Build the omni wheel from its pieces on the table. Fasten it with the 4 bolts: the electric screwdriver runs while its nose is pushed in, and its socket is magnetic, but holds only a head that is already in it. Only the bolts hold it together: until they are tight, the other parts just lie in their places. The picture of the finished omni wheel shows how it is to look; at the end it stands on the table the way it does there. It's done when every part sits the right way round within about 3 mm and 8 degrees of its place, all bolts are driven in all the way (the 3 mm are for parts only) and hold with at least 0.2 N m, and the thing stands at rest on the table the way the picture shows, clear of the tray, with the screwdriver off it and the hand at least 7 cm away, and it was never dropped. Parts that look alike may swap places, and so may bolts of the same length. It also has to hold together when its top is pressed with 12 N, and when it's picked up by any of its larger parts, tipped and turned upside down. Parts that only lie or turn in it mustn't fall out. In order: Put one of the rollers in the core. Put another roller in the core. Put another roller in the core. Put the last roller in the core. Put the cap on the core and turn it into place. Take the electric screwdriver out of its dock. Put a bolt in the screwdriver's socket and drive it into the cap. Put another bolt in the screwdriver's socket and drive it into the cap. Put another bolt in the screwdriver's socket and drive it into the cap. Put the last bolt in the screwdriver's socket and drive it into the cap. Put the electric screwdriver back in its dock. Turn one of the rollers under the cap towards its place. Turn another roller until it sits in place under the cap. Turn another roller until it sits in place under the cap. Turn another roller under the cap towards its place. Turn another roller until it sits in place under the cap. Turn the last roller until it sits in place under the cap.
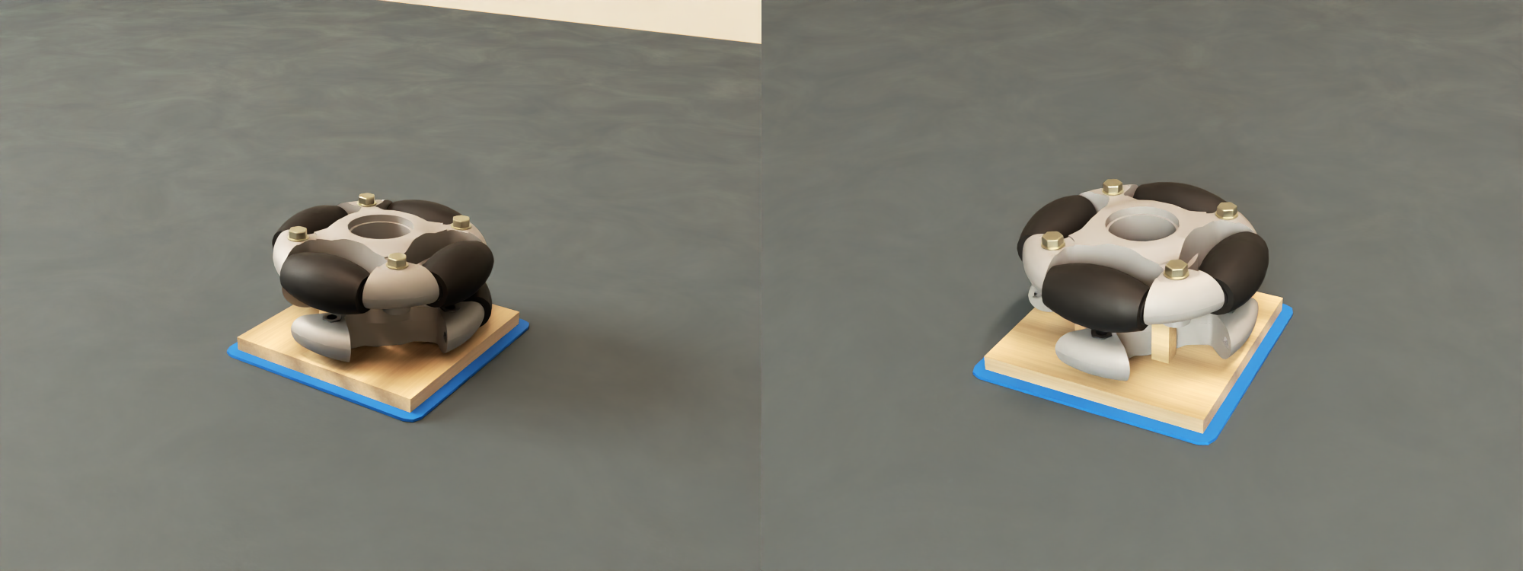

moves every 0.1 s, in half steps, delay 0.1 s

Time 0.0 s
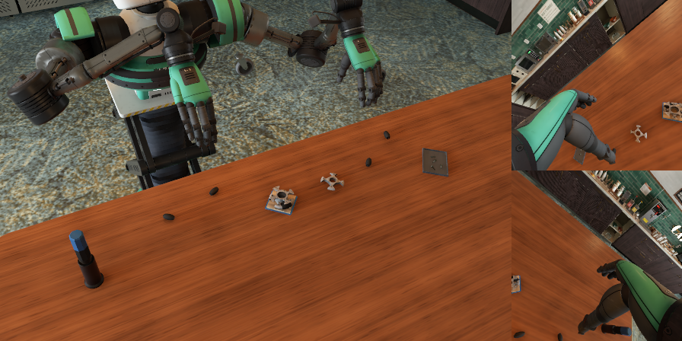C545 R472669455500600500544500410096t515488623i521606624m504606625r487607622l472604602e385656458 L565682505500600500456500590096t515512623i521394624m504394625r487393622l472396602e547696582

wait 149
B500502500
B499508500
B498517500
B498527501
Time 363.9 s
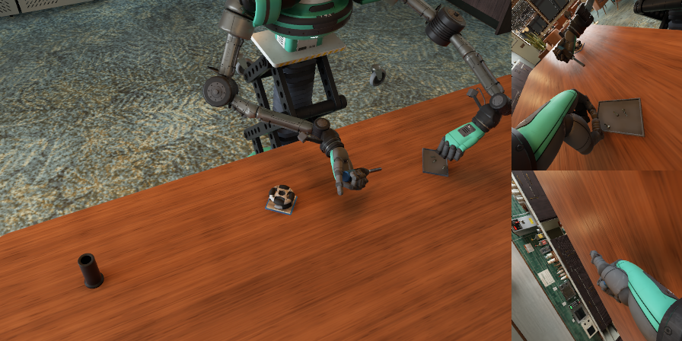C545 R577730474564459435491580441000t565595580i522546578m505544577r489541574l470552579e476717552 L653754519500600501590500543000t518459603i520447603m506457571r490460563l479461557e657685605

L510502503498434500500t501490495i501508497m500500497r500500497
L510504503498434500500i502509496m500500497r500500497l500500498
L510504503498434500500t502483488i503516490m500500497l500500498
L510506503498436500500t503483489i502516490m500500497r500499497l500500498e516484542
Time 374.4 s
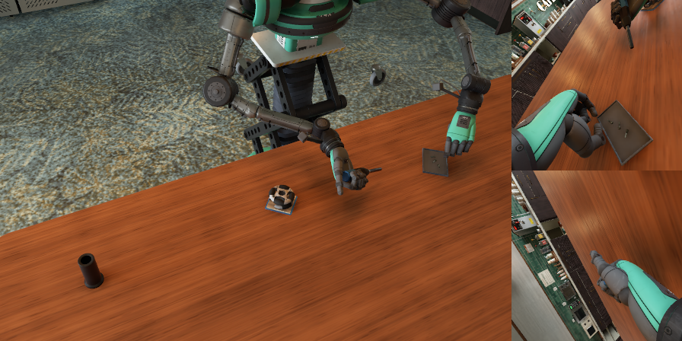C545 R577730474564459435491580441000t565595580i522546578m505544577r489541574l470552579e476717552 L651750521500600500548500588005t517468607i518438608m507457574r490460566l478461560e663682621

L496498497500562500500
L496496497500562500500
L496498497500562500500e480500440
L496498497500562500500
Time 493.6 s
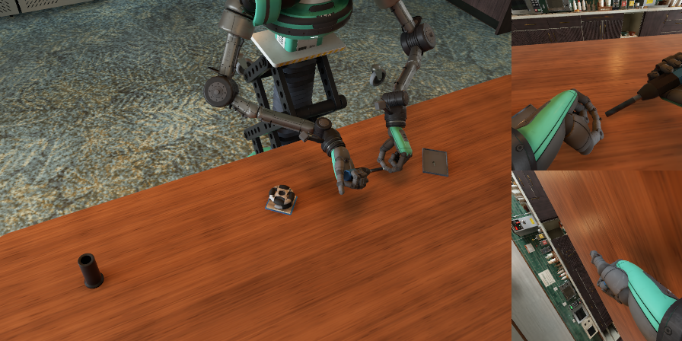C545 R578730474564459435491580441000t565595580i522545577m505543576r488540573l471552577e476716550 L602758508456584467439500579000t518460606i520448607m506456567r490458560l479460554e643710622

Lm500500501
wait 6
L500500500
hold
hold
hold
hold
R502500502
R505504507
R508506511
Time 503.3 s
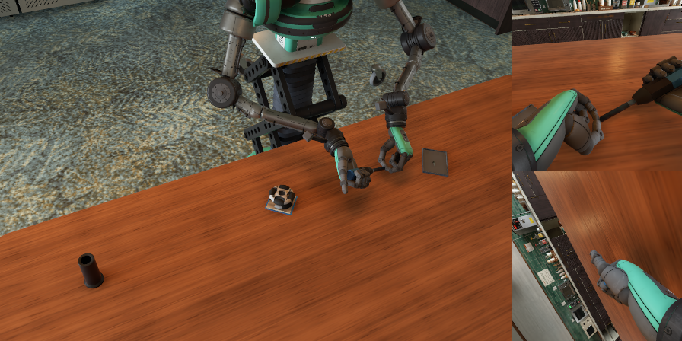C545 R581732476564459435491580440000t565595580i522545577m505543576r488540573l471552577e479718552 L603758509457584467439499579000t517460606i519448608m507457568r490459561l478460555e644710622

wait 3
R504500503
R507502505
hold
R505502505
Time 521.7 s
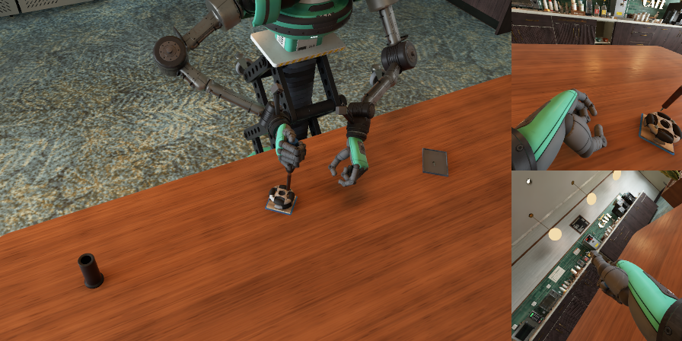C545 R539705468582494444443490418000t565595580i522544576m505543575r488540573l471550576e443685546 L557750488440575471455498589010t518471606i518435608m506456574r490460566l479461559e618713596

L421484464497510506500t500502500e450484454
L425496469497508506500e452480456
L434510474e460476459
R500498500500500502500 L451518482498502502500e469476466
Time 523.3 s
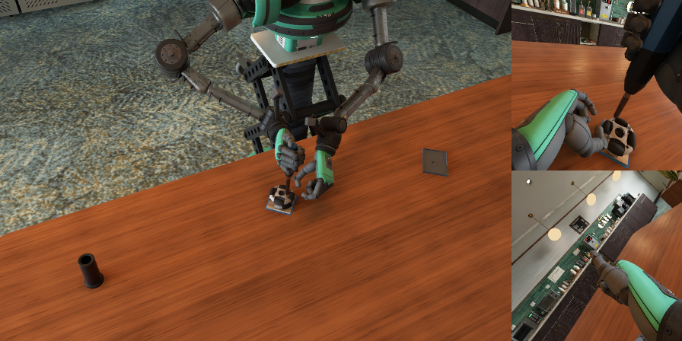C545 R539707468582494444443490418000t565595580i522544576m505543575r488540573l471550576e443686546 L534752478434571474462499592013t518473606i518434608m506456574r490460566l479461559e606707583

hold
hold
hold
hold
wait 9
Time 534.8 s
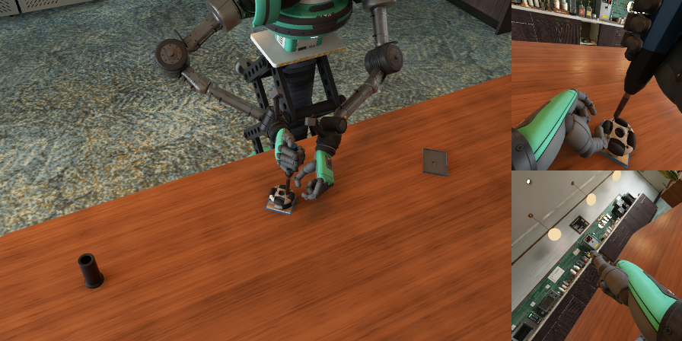C545 R539707468582494444443490418000t565595580i522544576m505543575r488540573l471550576e443686546 L534752478434571474462499592013t518473606i518434608m506456574r490460566l479461559e606707583

hold
hold
hold
hold
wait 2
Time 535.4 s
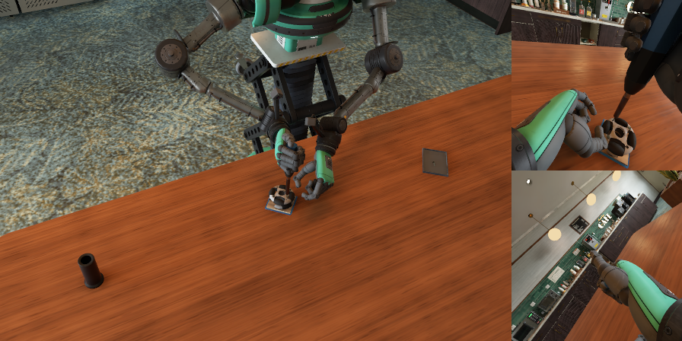C545 R539707468582494444443490418000t565595580i522544576m505543575r488540573l471550576e443686546 L534752478434571474462499592013t518473606i518434608m506456574r490460566l479461559e606707583

hold
hold
hold
hold
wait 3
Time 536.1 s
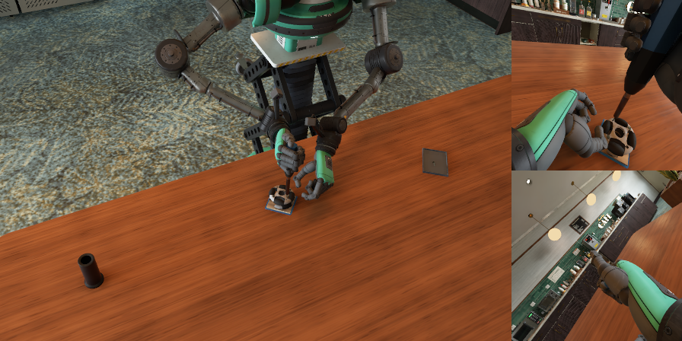C545 R539707468582494444443490418000t565595580i522544576m505543575r488540573l471550576e443686546 L534752478434571474462499592013t518473606i518434608m506456574r490460566l479461559e606707583

hold
hold
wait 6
R500500500
R500504498
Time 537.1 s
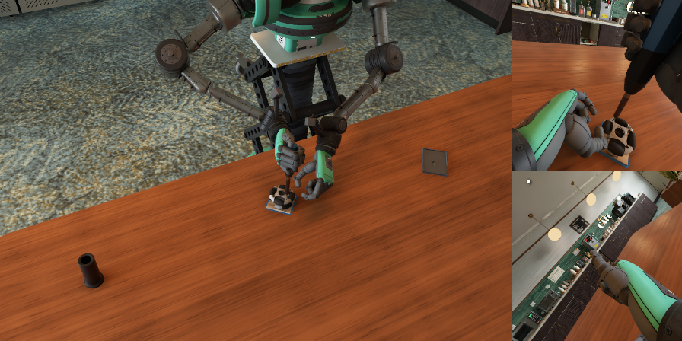C545 R538707468582494444443490418000t565595580i522544576m505543575r488540573l471550576e443686546 L534752478434571474462499592013t518473606i518434608m506456574r490460566l479461559e606707583

R502508498
R502508500
R500504500
R500504500
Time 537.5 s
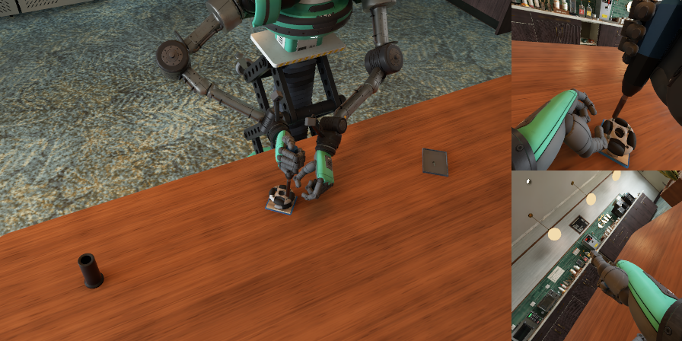C545 R539709468582494444443490418000t565595580i522544576m505543575r488540573l471550576e444687546 L534752478434571474462499592013t518473606i518434608m506456574r490460566l479461559e606707583

R500504500
hold
R502500502
hold
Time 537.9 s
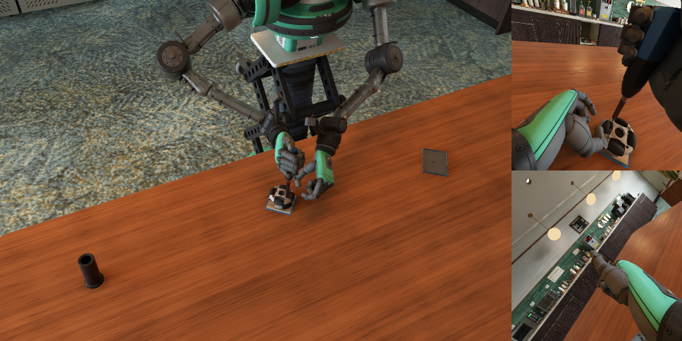C545 R539709468582494444443490418000t565595580i522544576m505543575r488540573l471550576e444687546 L534752478434571474462499592013t518473606i518434608m506456574r490460566l479461559e606707583

hold
R500498500
hold
R500500500
R500502500
hold
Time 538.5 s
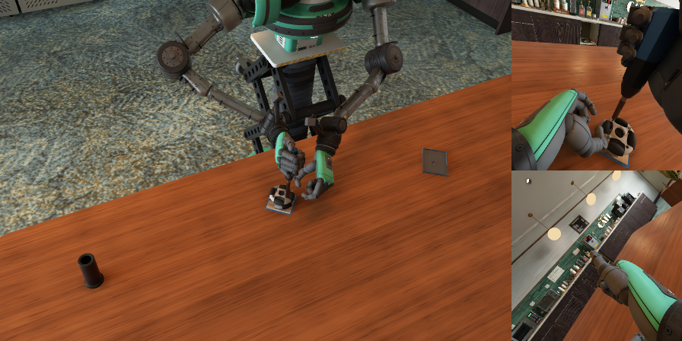C545 R539710468582494444443490418000t565595580i522544576m505543575r488540573l471550576e444688546 L534752478434571474462499592013t518473606i518434608m506456574r490460566l479461559e606707583

hold
hold
hold
hold
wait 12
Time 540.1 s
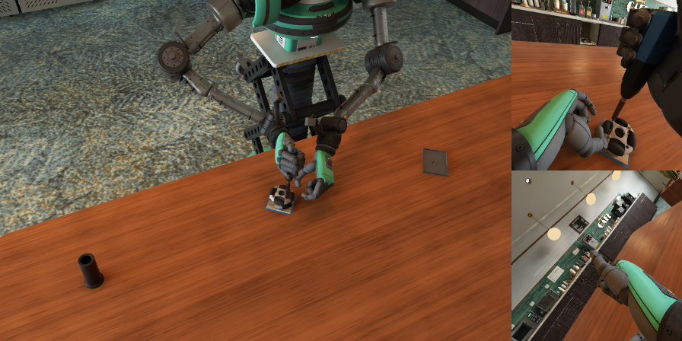C545 R539710468582494444443490418000t565595580i522544576m505543575r488540573l471550576e444688546 L534752478434571474462499592013t518473606i518434608m506456574r490460566l479461559e606707583

hold
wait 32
R498500502
R500502502
R502504500
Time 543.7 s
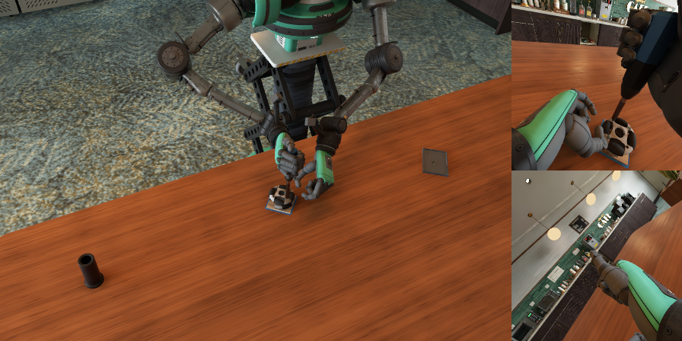C545 R539710468582494444443490418000t565595580i522544576m505543575r488540573l471550576e444688546 L534752478434571474462499592013t518473606i518434608m506456574r490460566l479461559e606707583

R502506500
R502506500
R500508500
R500510500
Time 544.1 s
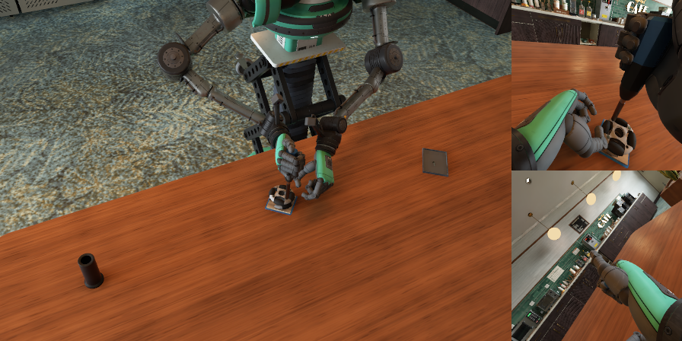C545 R539711468582495444443490418000t565595580i522544576m505543575r488539573l471550576e444688546 L534752479434571474462499592013t518473606i518434608m506456574r490460566l479461559e606707583

hold
hold
R500506500
hold
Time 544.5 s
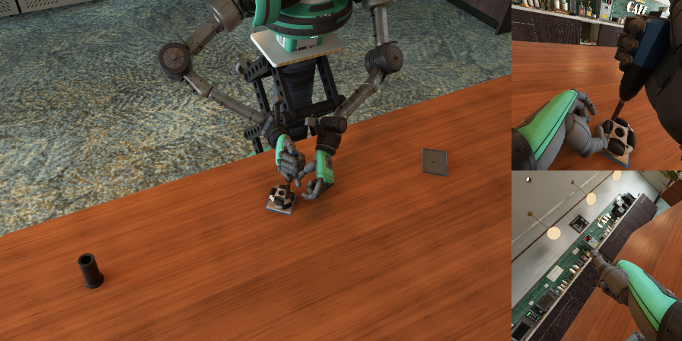C545 R539712468582495444443490418000t565595580i522544576m505543575r488540573l471550576e444689546 L534752479434571474462499592013t518473606i518434608m506456574r490460566l479461559e606707583

R500506500
hold
R500506500
hold
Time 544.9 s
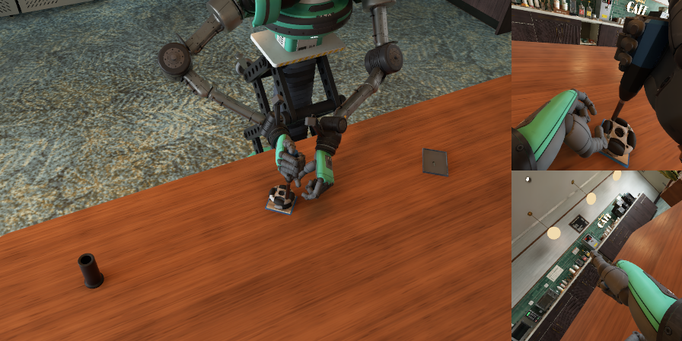C545 R539712468582495444443490418000t565595580i522544576m505543575r488539573l471550576e445689546 L534752479434571474462499592013t518473606i518434608m506456574r490460566l479461559e606707583

R500506500
R500508500
hold
hold
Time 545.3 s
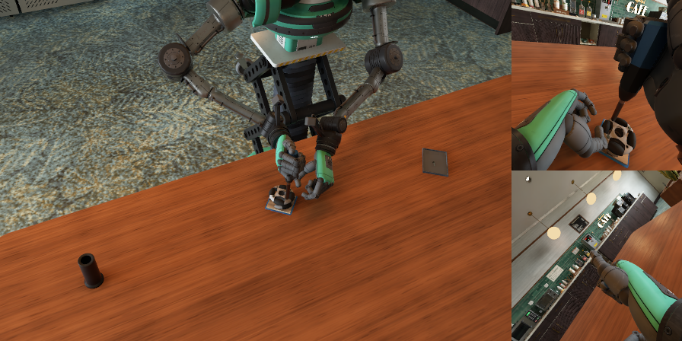C545 R539712468582495444443490418000t565595580i522544576m505543575r488539573l471550576e445689546 L534752479434571474462499592013t518473606i518434608m506456574r490460566l479461559e606707583

hold
hold
hold
hold
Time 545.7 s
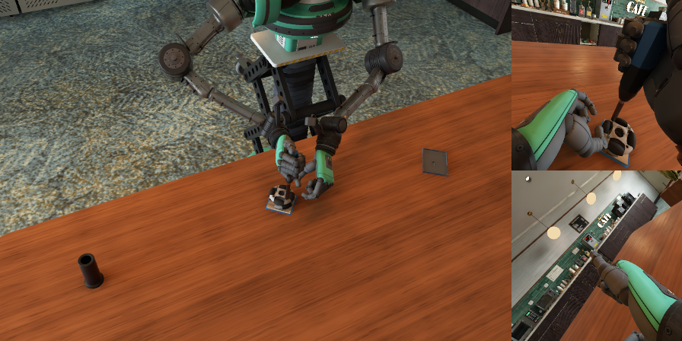C545 R539712468582495444443490418000t565595580i522544576m505543575r488539573l471550576e445689546 L534752479434571474462499592013t518473606i518434608m506456574r490460566l479461559e606707583

hold
R498508500
hold
hold
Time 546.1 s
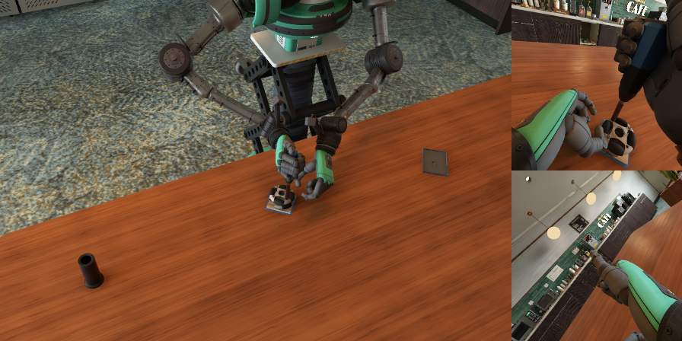C545 R539712468582495444443490418000t565595580i522544576m505543575r488539573l471550576e445689546 L534752479434571474462499592013t518473606i518434608m506456574r490460566l479461559e606707583

hold
hold
R500508502
hold
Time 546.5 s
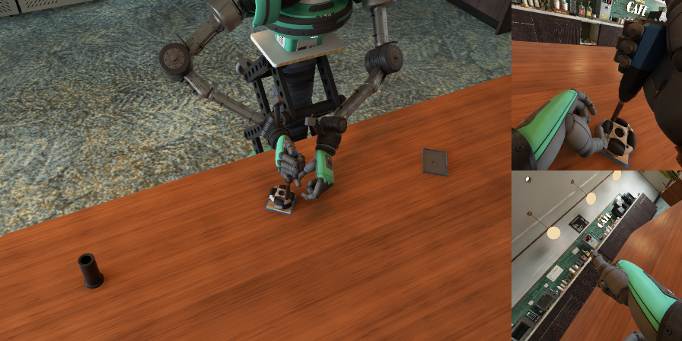C545 R539713468582495444443490418000t565595580i522544576m505543575r488539573l471550576e445689546 L534752479434571474462499592013t518473606i518434608m506456574r490460566l479461559e606707583

hold
hold
hold
hold
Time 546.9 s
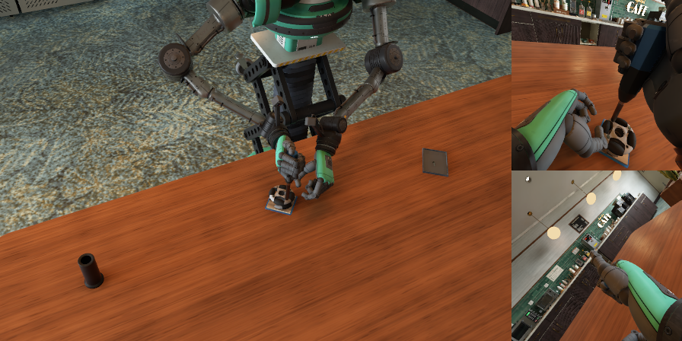C545 R539713468582495444443490418000t565595580i522544576m505543575r488540573l471550576e445689546 L534752479434571474462499592013t518473606i518434608m506456574r490460566l479461559e606707583

hold
R500506500
hold
hold
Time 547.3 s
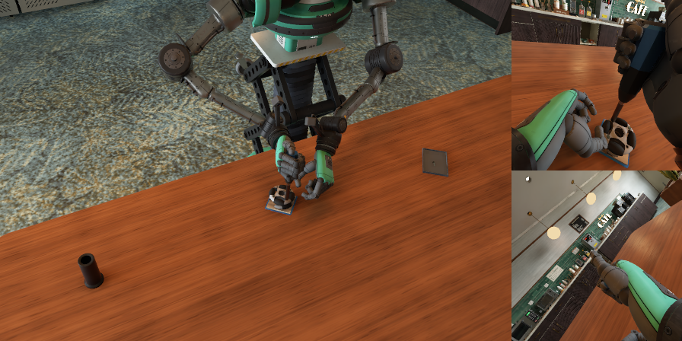C545 R539713468582495444443490418000t565595580i522544576m505543575r488539573l471550576e445689546 L534752479434571474462499592013t518473606i518434608m506456574r490460566l479461559e606707583

R500506500
R500508500
hold
hold
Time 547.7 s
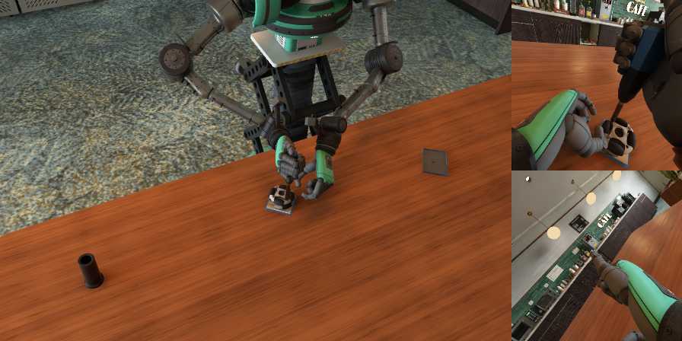C545 R539713468583495444444490418000t565595580i522543576m505542575r488539572l471550576e445689546 L534752479434571474462499592013t518473606i518434608m506456574r490460566l479461559e606707583

Rm500501497r500501497
Ri500500497m500501496r500501497
hold
Rm500501496
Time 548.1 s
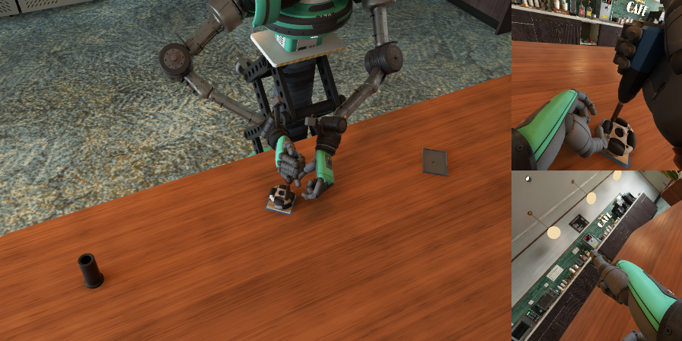C545 R539713468583495444444490418000t565595580i522543576m505542575r489539572l471550576e445689546 L534752479434571474462499592013t518473606i518434608m506456574r490460566l479461559e606707583

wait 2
R496502501501500496500
R492498499501500494500
R482496488508500487500e494484497
R471496478515500478500
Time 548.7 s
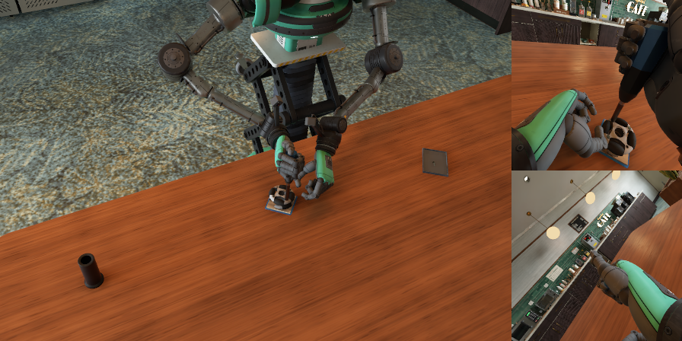C545 R538712467582494444443492418000t565595580i522543576m505542575r489539572l471550576e444687546 L534752478434571474462499592013t518473606i518434608m506456574r490460566l479461559e606707583

R462498469520500471500
R457500467522500469500
R460502471519500473500 L500500500
R469502476515500478500
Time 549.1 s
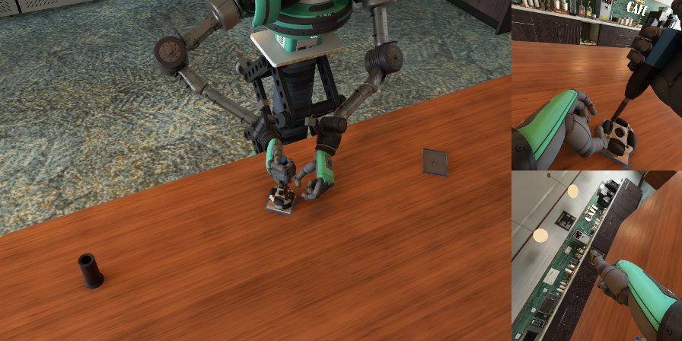C545 R530712461581486442444516418000t565595580i522543576m505542575r489539572l471550576e441682546 L534752478434571474462499592013t518473606i518434608m506456574r490460566l479461559e605707583

R476498483512502484500
R482494488509502489500
R487488492505500493500
R489486491503500496500
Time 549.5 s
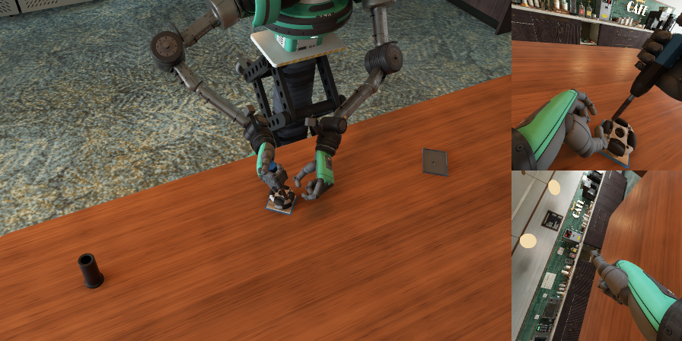C545 R525712457578482441446528421000t565595580i522543576m505542575r489539572l471550576e440679546 L534752478434571474462499592013t518473606i518434608m506456574r490460566l479461559e605707583

R493488495
hold
hold
hold
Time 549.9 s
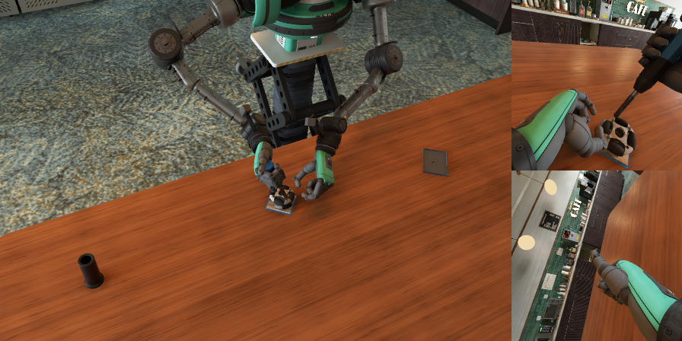C545 R524710456578481440447529421000t565595580i522543576m505542575r489539572l471550576e439678546 L534752478434571474462499592013t518473606i518434608m506456574r490460566l479461559e605707583

hold
hold
hold
R500498500
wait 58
R500488502 L509492505501500496500e514494496
R502472502 L522482511503500492500
R515464504503498496500 L543472517504502485500e552484497
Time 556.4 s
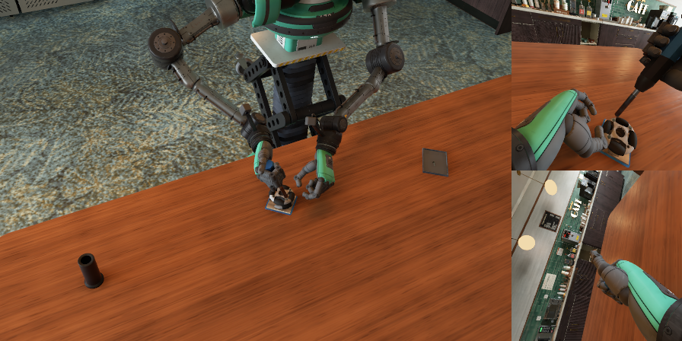C545 R524708456578481440447529421000t565595580i522543576m505542575r489539572l471550576e439677546 L536750479437573474462499592013t518473606i518434608m506456574r490460566l479461559e608706583

R531470508509498489500 L564468524507506479500
R548488512512498482500 L583472530509512473500
R558506515513496478500 L593478532508516469500e581462505
R560522514515496476500 L595486532508518467500
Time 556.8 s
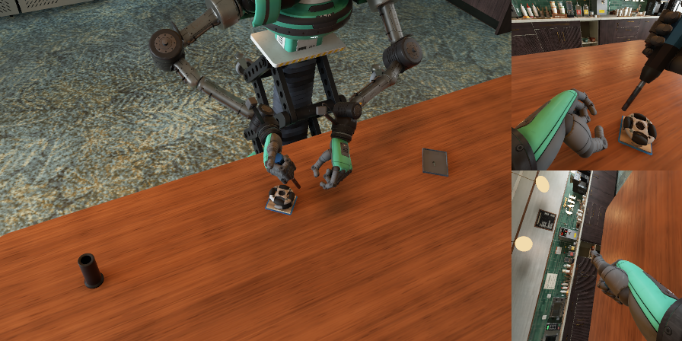C545 R533705458577476441453541422000t565595580i522543576m505542575r489539572l471550576e441681545 L553745485450585482468501595013t518473606i518434608m506456574r490460566l479461559e624700584

R558526515517496476500 L591488532510518466500
R559528517517496476500e535548493 L589490535510518468500e564458512
R559524517515496476500 L589490535510518468500
R561524516515498476500 L591492534508520469500
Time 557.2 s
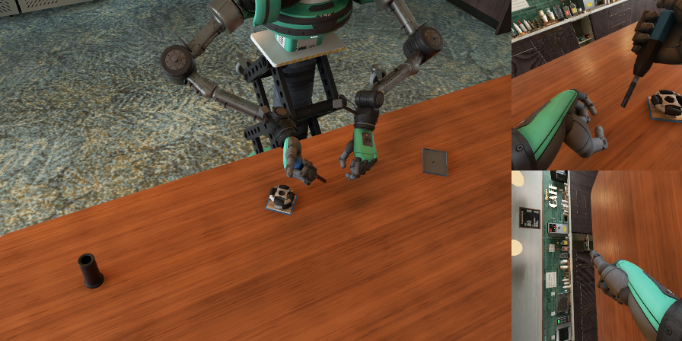C545 R545711461573469439464558427000t565595580i522543576m505542575r489539572l471550576e449692544 L572744493469595492481502598013t518473606i518434608m506456574r490460566l479461559e638692587

R561524516517496476500 L591496536506526471500
R561524516517496476500 L591500536503538477500t500499500e563458538
R561524516515496476500 L591506536500554486500
R559524517515496478500 L591508534497562492500i500502499
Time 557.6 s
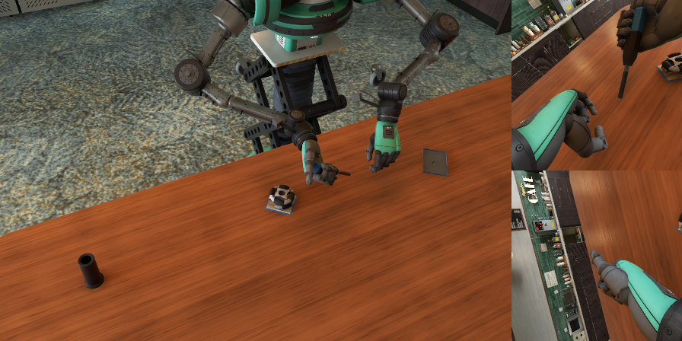C545 R560716465568462437479572434000t565595580i522543576m505542575r489539572l471550576e459703545 L594745502486599501514501599012t518472606i518434608m506456574r490460566l479461559e650684595

R556522515515496478500e542532501 L591506532495564495500t500496499i501505498m500500498r500500499l500500499
R553526517514498480500 L591504530495562495500t500492497i501508496m501500497r500500497l500500497
R549534518510498487500 L587504531495562495500t501488495i502511495m501500497l501500497
R543538521507498491500 L585504531496564497500t501491497i501508497m500500497r500500497
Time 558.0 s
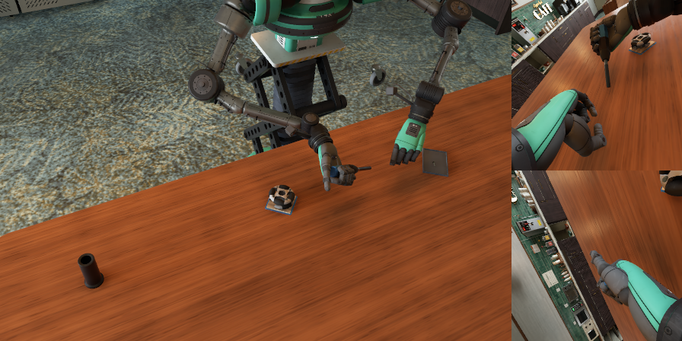C545 R569722468564459435489579439000t565595580i522543576m505542575r489539572l471550576e468710546 L611746508491600502552503586001t518465604i519442604m507456571r490460563l479460557e658679604

R535536524 L587506533496564497500t500504503i499495504m500500503r500500502l500500502
R529532524 L587506535495566495500t499507504i498493505m500500502l500501502
R525522523 L589506535495566495500l500500502
R520514517 L587508535495566495500t500502501m500500501r500500502l500500502
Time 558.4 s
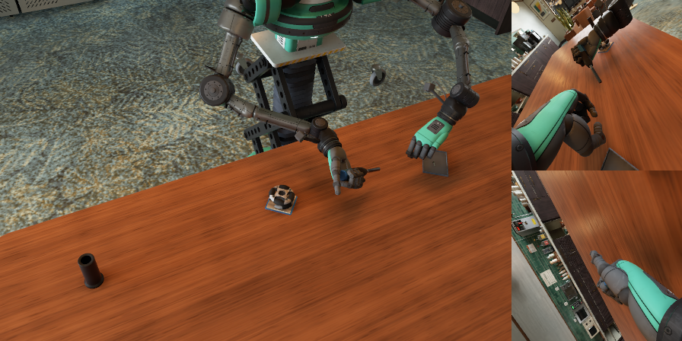C545 R576729473563458435491579440000t565595580i522543576m505542575r489539572l471550576e474715549 L630747516496600501585503552005t518468606i518438608m507456573r490460565l479461558e658681606

R511506509 L587510533497564494500
L576512528497556494500e483492464
R500498500502500500500 L551518520499538496500
L526520513499520496500t499500500
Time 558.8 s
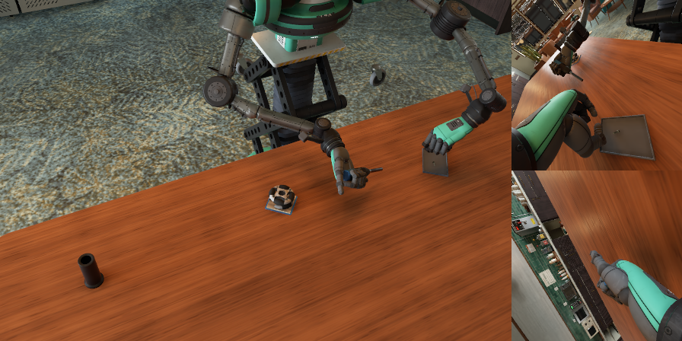C545 R578730474563458435491580440000t565595580i522543576m505542575r489539572l471550576e476715550 L645750521499600499599501516006t518468606i518438608m507457574r490460566l479461560e655680600

L509514505502508498500
L502504502
hold
hold
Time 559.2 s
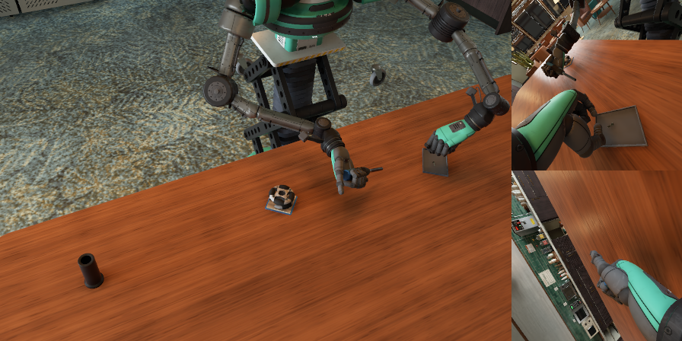C545 R578730474563458435491580440000t565595580i522543576m505542575r489539572l471550576e476716550 L646752522500600500599500513006t517468606i518438608m507457574r490460566l479461560e654681599

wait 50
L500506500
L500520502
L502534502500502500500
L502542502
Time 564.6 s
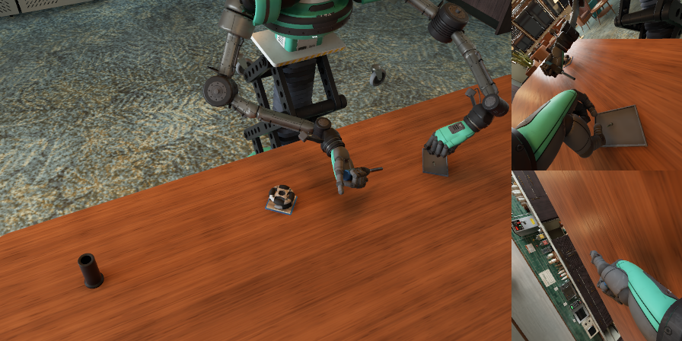C545 R578730474563458435491580440000t565595580i522543576m505542575r489539572l471550576e476715550 L646754522500600500599500513006t517468606i518438608m507457574r490460566l479461560e653682597

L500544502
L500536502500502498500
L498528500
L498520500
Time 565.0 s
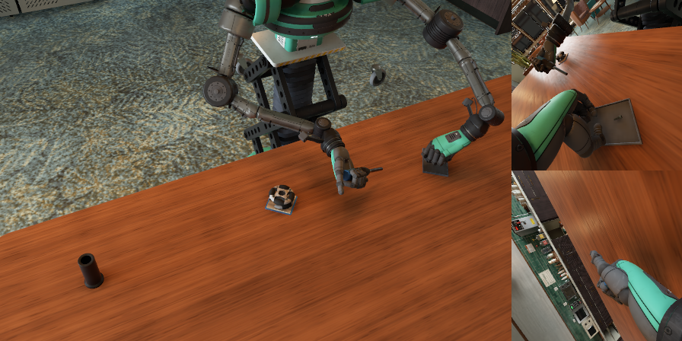C545 R578730474563458435491580440000t565595580i522543576m505542575r489539572l471550576e476715550 L647763522500600500599500511006t517468606i518438608m507457574r490460566l479461560e649686594

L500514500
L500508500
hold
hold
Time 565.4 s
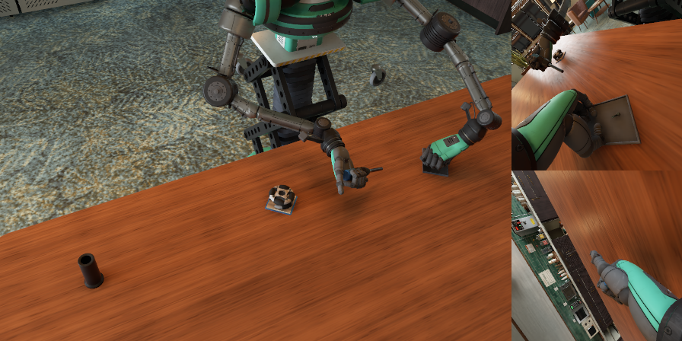C545 R578730474563458435491580440000t565595580i522543576m505542575r489539572l471550576e476715550 L646766522500600500599500511005t517468606i518439607m507457574r490460566l479461560e648686594

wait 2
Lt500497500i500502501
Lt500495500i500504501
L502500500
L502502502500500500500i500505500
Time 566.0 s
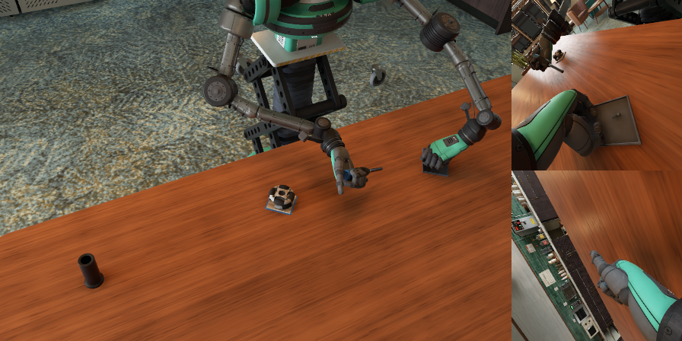C545 R577730474563458435491580440000t565595580i522543576m505542575r489539572l471550576e476716550 L646765522500600500599500511000t517464606i518442608m507457574r490460566l479461560e648686593

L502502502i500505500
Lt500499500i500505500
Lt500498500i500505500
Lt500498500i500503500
